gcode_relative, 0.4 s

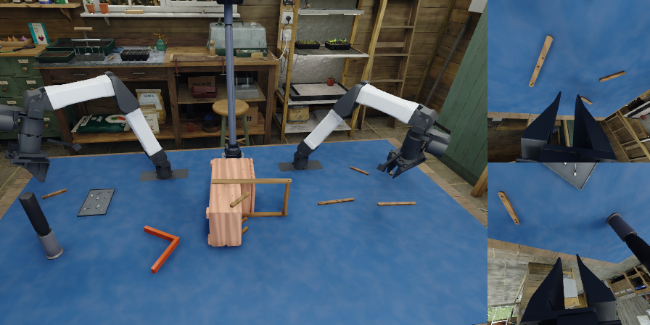R 259 -656 165, 33 -30 -90, 76 65 6, 27. L 309 565 113, -29 23 -93, -94 -24 23, 27. Camera 1113 -134 744, -82 14 -55, 15 99 2

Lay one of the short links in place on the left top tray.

T1 G91 G1 X-68.8 Y-44.8 Z-43.2 A2.0 B3.3 C-9.5 S27.2
T2 G91 G1 X-54.1 Y52.1 Z-9.5 A8.0 B-0.1 C23.8 S27.3
